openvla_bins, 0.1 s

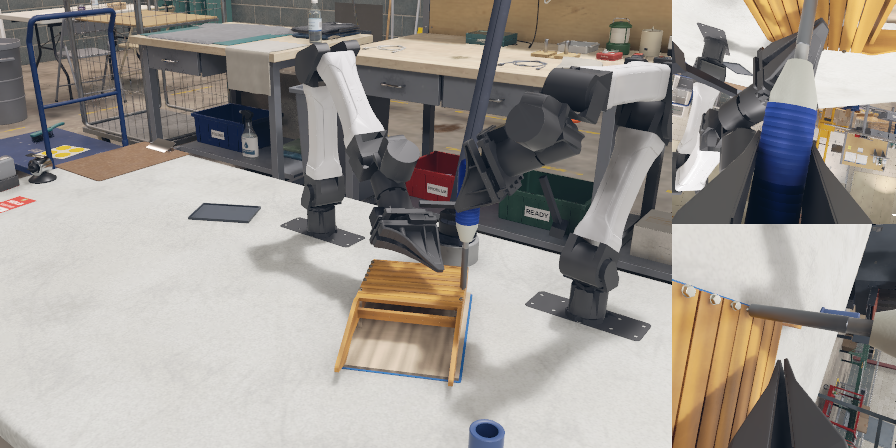R 169 68 1167, 20 78 -59, 26 -62 -74, 3. L 206 -33 1113, -73 26 63, -53 36 -77, 37. Camera 618, -2 -92 -38

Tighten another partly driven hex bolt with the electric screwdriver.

128 128 128 128 128 128 8 127 129 128 129 129 127 92
